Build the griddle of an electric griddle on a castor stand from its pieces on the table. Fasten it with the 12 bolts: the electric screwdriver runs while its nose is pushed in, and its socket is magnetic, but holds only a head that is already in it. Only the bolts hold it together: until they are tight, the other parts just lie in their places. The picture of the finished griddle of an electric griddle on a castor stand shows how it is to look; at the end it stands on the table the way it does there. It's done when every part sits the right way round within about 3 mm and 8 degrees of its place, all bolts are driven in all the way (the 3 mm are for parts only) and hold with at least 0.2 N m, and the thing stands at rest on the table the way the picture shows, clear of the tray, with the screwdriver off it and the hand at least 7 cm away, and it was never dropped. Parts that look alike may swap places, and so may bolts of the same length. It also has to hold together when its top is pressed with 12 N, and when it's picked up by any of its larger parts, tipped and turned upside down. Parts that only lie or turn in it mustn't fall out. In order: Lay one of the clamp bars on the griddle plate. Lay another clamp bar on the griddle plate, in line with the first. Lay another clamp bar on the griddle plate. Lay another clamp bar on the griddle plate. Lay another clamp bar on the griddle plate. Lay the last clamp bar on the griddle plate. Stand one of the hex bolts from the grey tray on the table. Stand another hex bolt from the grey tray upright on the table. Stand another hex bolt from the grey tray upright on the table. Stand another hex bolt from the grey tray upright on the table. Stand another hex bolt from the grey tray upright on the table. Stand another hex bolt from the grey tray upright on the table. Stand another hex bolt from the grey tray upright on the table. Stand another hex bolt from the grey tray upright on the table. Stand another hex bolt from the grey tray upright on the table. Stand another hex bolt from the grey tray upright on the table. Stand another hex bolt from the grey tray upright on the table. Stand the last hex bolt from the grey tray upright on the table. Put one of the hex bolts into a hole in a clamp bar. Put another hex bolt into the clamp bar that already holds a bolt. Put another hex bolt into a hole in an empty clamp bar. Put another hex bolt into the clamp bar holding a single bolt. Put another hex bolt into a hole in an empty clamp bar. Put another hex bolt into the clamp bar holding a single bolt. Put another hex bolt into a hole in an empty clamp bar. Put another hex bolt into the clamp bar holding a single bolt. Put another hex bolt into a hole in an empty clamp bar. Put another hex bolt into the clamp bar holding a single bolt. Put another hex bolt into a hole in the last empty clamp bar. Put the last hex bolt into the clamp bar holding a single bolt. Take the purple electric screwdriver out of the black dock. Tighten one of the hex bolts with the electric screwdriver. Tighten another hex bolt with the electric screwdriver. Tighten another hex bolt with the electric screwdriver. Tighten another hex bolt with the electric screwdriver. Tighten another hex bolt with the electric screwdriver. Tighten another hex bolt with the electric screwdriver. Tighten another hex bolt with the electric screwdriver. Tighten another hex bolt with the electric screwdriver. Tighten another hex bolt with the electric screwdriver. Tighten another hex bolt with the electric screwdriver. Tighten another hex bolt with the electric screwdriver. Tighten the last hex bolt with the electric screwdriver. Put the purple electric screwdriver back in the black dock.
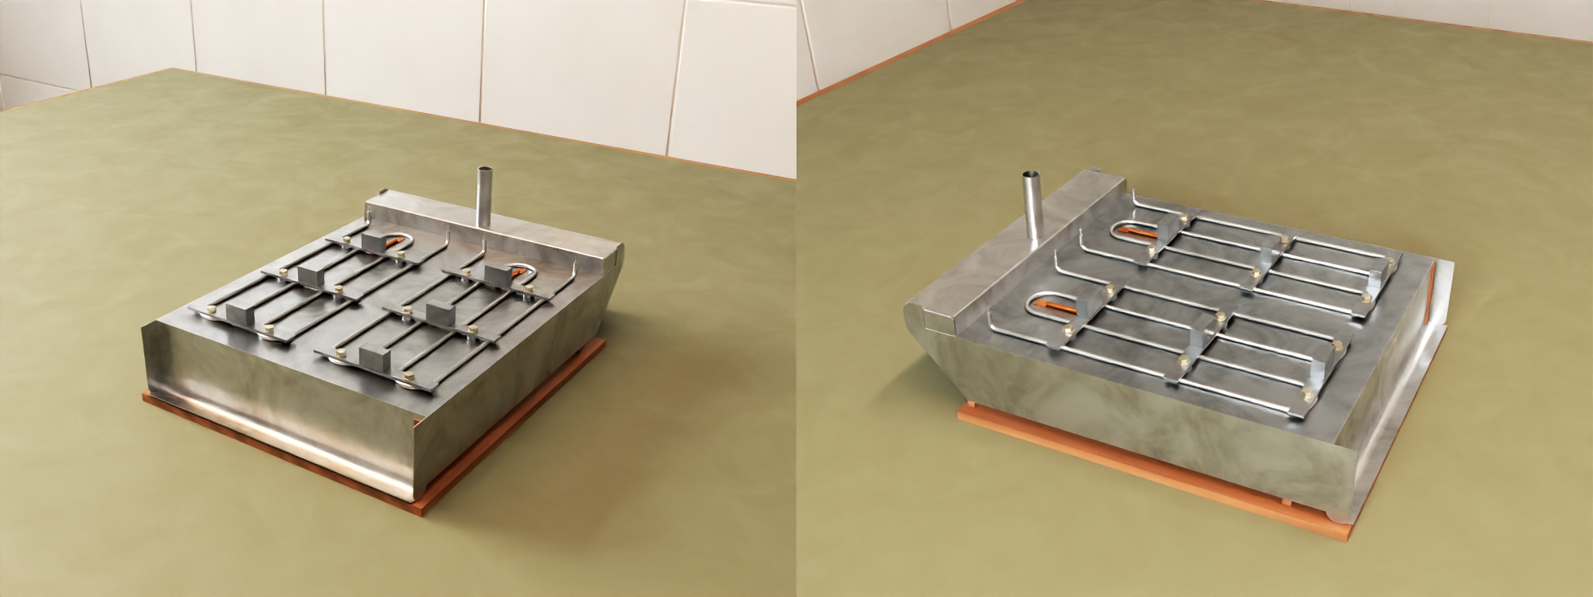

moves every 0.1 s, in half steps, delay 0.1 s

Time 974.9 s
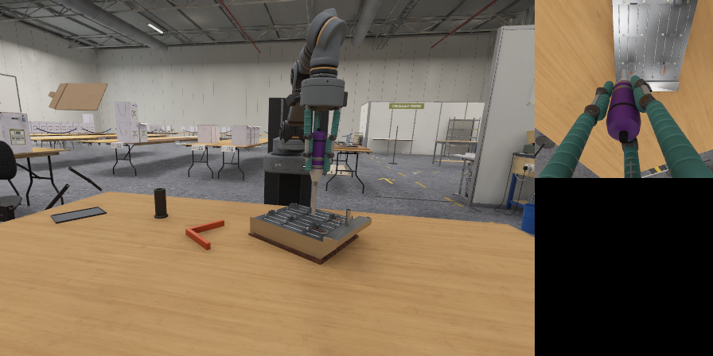C511 R532523410499600501498499600036e530460467

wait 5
R500500500
hold
hold
hold
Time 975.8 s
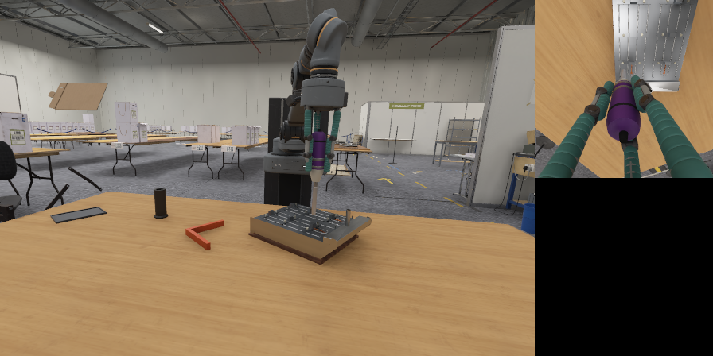C511 R532523410499600501498499600036e530460467

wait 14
R499494502
hold
hold
hold
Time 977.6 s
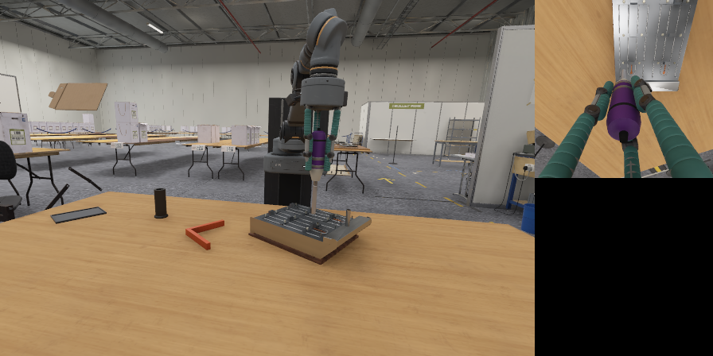C511 R532523410499600501498499600036e530460467

hold
hold
R502498501
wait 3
R499498502
hold
hold
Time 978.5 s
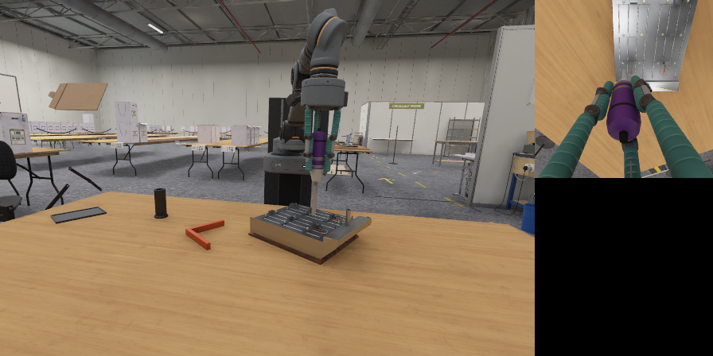C511 R532523410499600501498499600036e530460467

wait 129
R500496500
R500490500e500492500
R499480502e502478501
R500468503e502468501
R502456501e500458500
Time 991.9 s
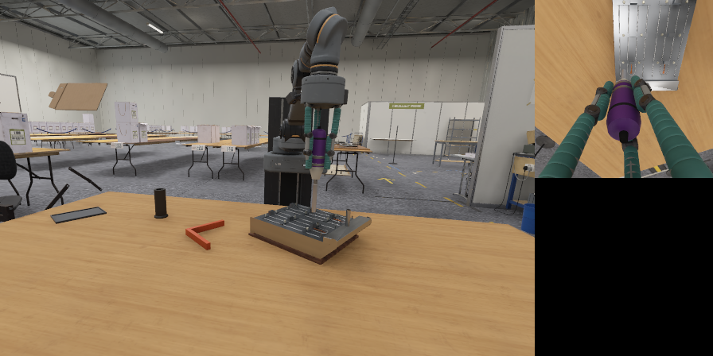C511 R532520410499600501498499600036e530456467

R500446500e500448500
R497440500e498440499
R499436502e498432499
R500430500e501422498
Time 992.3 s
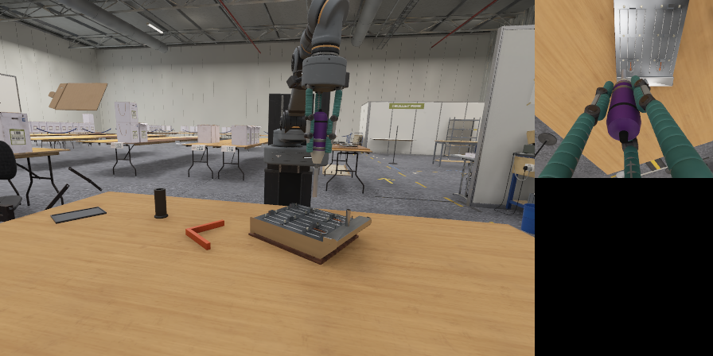C511 R531508410499600500498500600036e530445468

R501428498e504414495
R501428498e503408492
R501430498e503402490
R500434497e504398488
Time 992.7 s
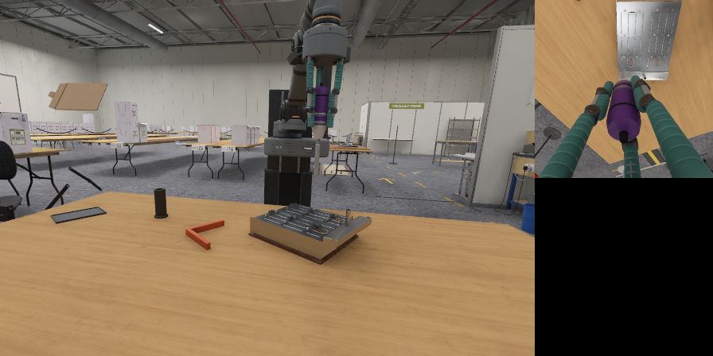C511 R532495410499600498498502600036e530437468

R502440494e501396486
R503448490e496400479
R501458488e492408477
R501470488e490418477
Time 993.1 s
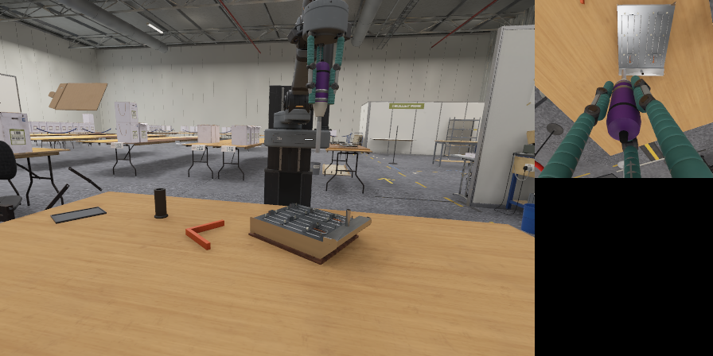C511 R532481411499600497498503600036e531423470

R501480488e491432478
Re493448482
Re498462489
hold
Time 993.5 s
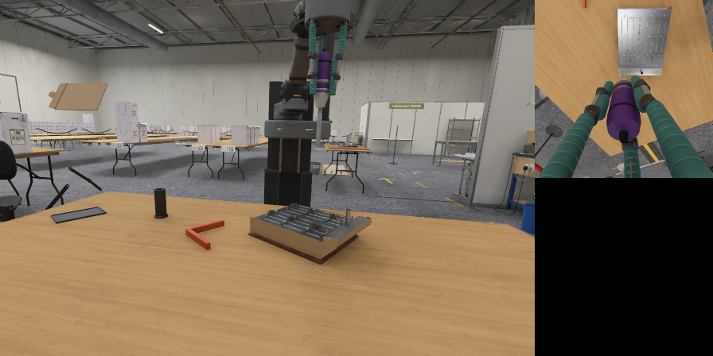C511 R532478410499600501498499600036e530416467

hold
hold
hold
hold
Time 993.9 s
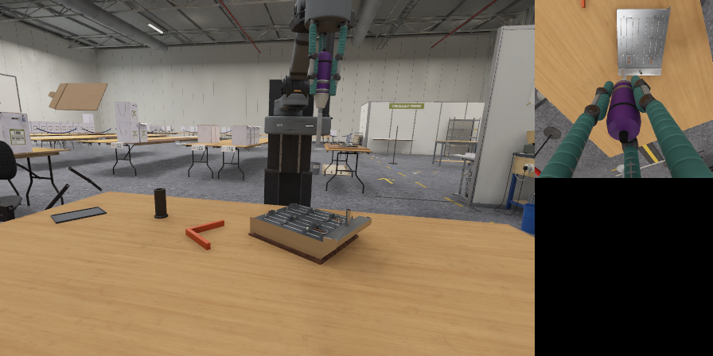C511 R532478410499600501498499600036e530415467

hold
B500504500
B500516500
B500533500
B501545500
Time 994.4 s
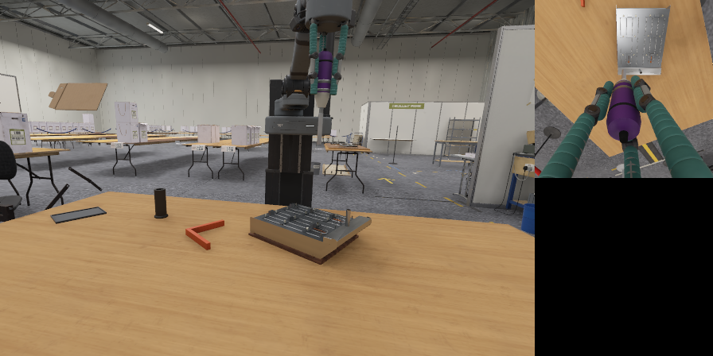C511 R535478409500600501499499600036e536415466

B501550500
B500546500
B500535500
B500518500
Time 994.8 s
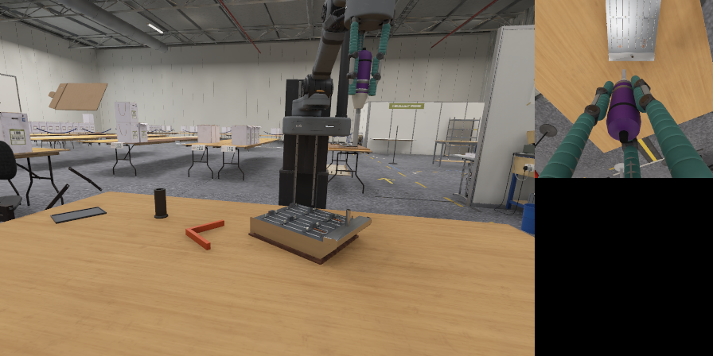C511 R558478405498600501498499600036e556415462

hold
hold
hold
hold
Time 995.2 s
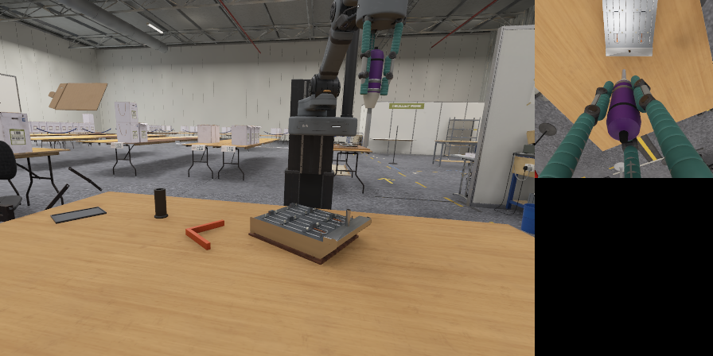C511 R559478405499600501498499600036e557415462

hold
hold
hold
hold
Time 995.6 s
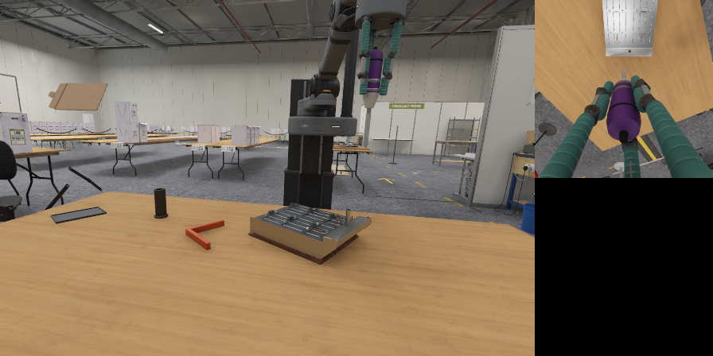C511 R559478405499600501498499600036e557415462

hold
hold
hold
R499500502
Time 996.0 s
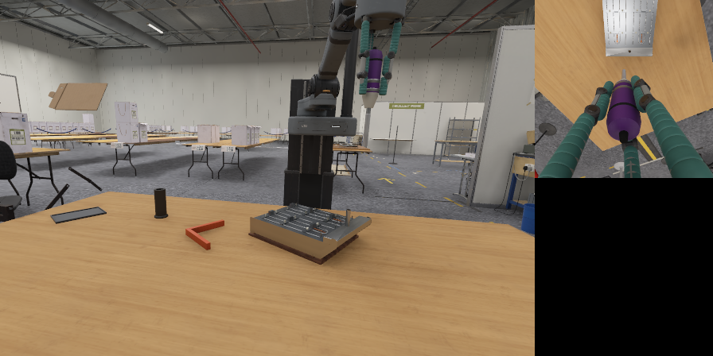C511 R559478405499600501498499600036e557415462

R493506502
R488518503
R481532506
R472546507498500499500
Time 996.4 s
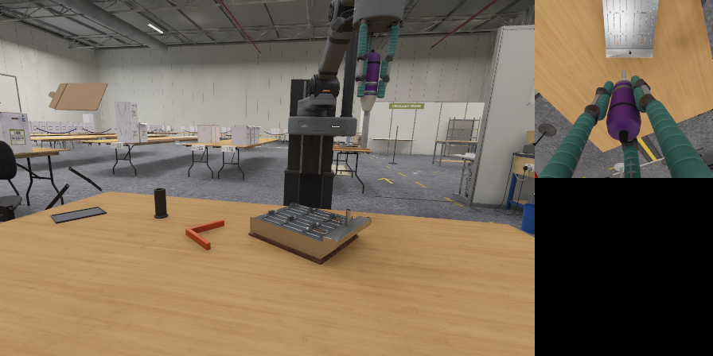C511 R557480405499600501498499600036e556415462

R461560508
R456570509
R452576511
R450578513
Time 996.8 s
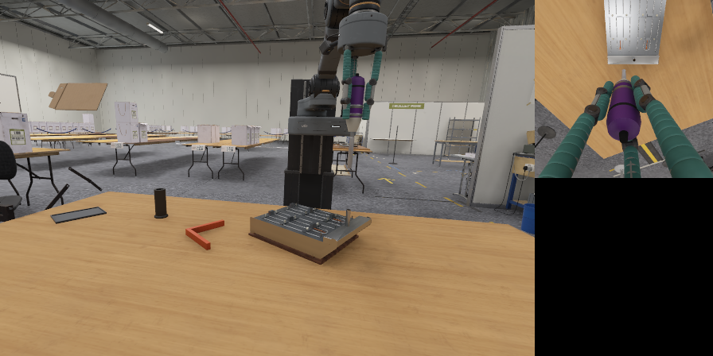C511 R549496407500600501498499600036e551413464

R450578513498500499500
R452576511
R454574511
R460564507
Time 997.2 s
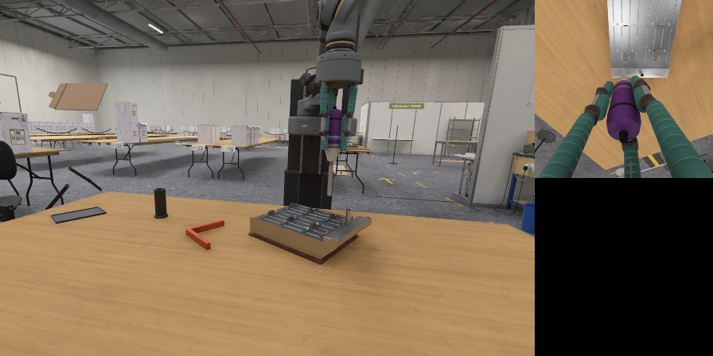C511 R538514409500600500498500600036e545416461

R468550506
R478538506
R486526505
R493518502
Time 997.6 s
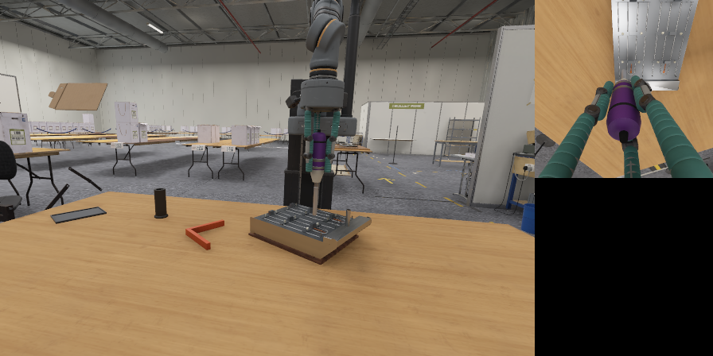C511 R532524410500600500499500600036e541420459

R497510500
R500504500
hold
hold
